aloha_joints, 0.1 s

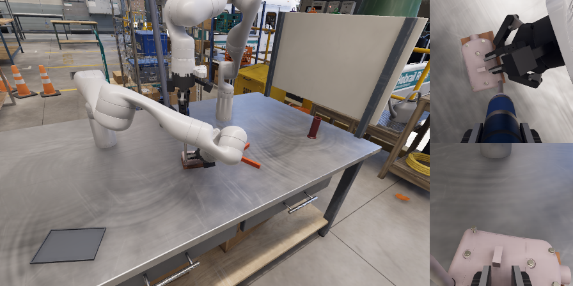R joints 4 85 -66 52 26 103 122, 419 -35 61, -79 10 -61, 12 99 1, 19. L joints 27 41 -46 71 29 79 48, 400 -84 241, 1 0 -100, 87 -50 0, 33. Camera 1053 -381 554, -71 47 -52, 52 85 6
[0.477, 0.716, -0.808, 1.247, 0.508, 1.376, 0.845, 0.39, 0.070, 1.484, -1.144, 0.912, 0.451, 1.789, 2.127, 0.22]

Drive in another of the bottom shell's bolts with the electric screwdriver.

[0.474, 0.716, -0.807, 1.253, 0.508, 1.371, 0.844, 0.23, 0.068, 1.492, -1.137, 0.924, 0.461, 1.772, 2.127, 0.22]
